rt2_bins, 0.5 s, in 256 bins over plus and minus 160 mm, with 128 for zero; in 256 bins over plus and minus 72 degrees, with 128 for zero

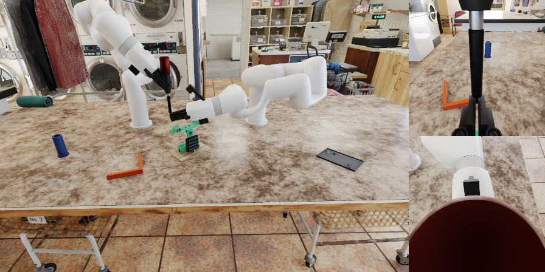R 421 -106 330, 2 66 -75, 100 -4 0, 29. L 420 -69 191, 6 -98 -20, -100 -6 -1, 3. Camera 1271 55 525, -89 -2 -45, 0 100 -3

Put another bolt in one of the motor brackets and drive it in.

0 128 128 128 128 128 128 255 127 128 125 128 128 128 254
